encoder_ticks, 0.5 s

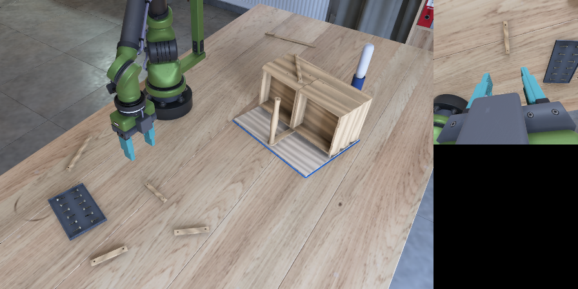R joints 41 11 -20 117 -12 62 -76, 178 -298 894, 0 1 -100, -8 -100 -1, 56. Camera 708 -728 1533, -41 59 -69, 82 57 1
2517,2170,1819,3377,1910,2759,1181,56

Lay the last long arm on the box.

2609,2190,1733,3419,1961,2695,1246,56
